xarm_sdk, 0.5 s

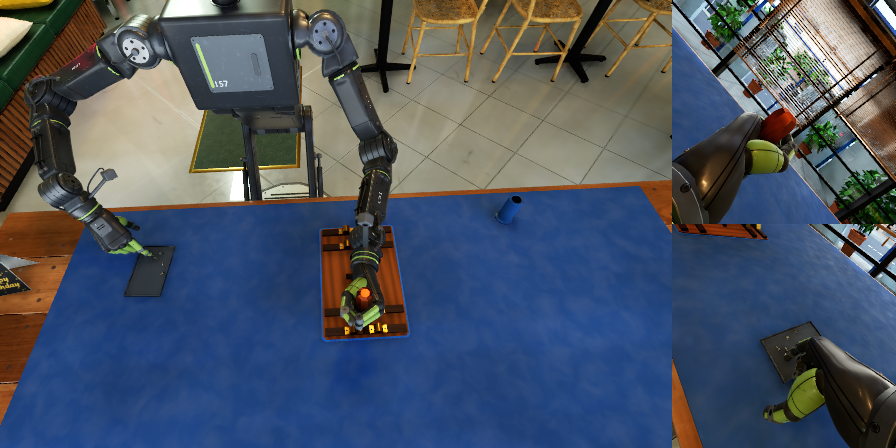R 380 -318 25, -25 13 -96, 83 55 -14, 53, tips 15 0 124, 15 93 125, 6 44 74, -10 40 66, -21 39 60. L 688 223 202, 68 -73 5, -72 -68 -12, 0, tips 35 -64 102, 20 -38 68, 5 -36 68, -9 -32 64, -21 -30 62. Base. Camera 860 225 824, -53 0 -85, 4 100 -2
right.set_servo_cartesian([380.0, -318.4, 25.4, -171.7, -14.2, 121.4])
right.set_gripper_position(469)
right.move_thumb(15.2, 0.3, 124.3)
right.move_index(15.2, 92.8, 124.9)
right.move_middle(5.9, 43.6, 74.4)
right.move_ring(-9.9, 40.5, 65.7)
right.move_little(-21.5, 38.9, 59.6)
left.set_servo_cartesian([688.2, 223.1, 202.2, -68.5, -82.8, -158.4])
left.set_gripper_position(0)
left.move_thumb(35.0, -64.0, 102.3)
left.move_index(20.0, -37.5, 68.0)
left.move_middle(5.4, -36.1, 67.9)
left.move_ring(-9.1, -32.0, 63.8)
left.move_little(-21.4, -30.4, 61.6)
base.move(0.0, 0.0, 0.0)

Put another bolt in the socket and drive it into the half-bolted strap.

right.set_servo_cartesian([386.0, -314.6, 40.5, -172.8, -14.0, 119.1])
right.set_gripper_position(185)
right.move_thumb(16.5, 22.0, 106.9)
right.move_index(17.1, 67.0, 107.9)
right.move_middle(5.8, 43.7, 74.3)
right.move_ring(-9.9, 40.6, 65.1)
right.move_little(-21.4, 38.7, 59.4)
left.set_servo_cartesian([688.2, 222.9, 202.7, -71.1, -82.9, -155.8])
left.move_thumb(34.6, -65.7, 101.5)
left.move_index(21.2, -47.5, 58.0)
left.move_middle(5.3, -46.0, 58.9)
left.move_ring(-10.2, -43.9, 53.6)
left.move_little(-21.4, -41.3, 47.6)
base.move(0.0, 0.1, 0.0)
